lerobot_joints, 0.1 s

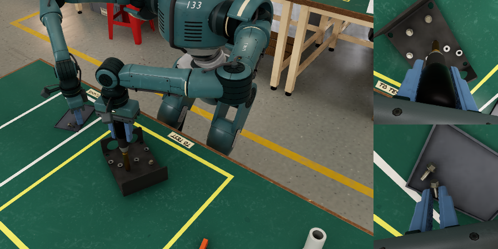R joints 95 49 -125 108 -97 60 87, 411 -238 23, 0 0 -100, -45 -89 0, 10. L joints 91 25 -91 92 -89 89 -94, 475 71 165, 0 -1 -100, 33 -94 0, 36. Torso joints 360. Base. Camera 961 697 867, -59 -47 -65, -62 79 -1
{"right_j1.pos": 95.5, "right_j2.pos": 48.7, "right_j3.pos": -124.9, "right_j4.pos": 108.0, "right_j5.pos": -96.5, "right_j6.pos": 59.6, "right_j7.pos": 86.8, "right_grip.pos": 9, "left_j1.pos": 90.9, "left_j2.pos": 24.7, "left_j3.pos": -91.5, "left_j4.pos": 91.6, "left_j5.pos": -89.0, "left_j6.pos": 88.7, "left_j7.pos": -93.6, "left_grip.pos": 33, "t1.pos": 360.1, "forward.pos": 0.0, "left.pos": 0.0, "turn_left.pos": 0.0}

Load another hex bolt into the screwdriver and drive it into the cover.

{"right_j1.pos": 95.2, "right_j2.pos": 48.5, "right_j3.pos": -124.9, "right_j4.pos": 107.8, "right_j5.pos": -96.7, "right_j6.pos": 59.4, "right_j7.pos": 86.8, "right_grip.pos": 9, "left_j1.pos": 90.3, "left_j2.pos": 24.8, "left_j3.pos": -91.7, "left_j4.pos": 91.5, "left_j5.pos": -89.3, "left_j6.pos": 88.1, "left_j7.pos": -93.8, "left_grip.pos": 0, "t1.pos": 359.9, "forward.pos": 0.0, "left.pos": 0.1, "turn_left.pos": 0.0}
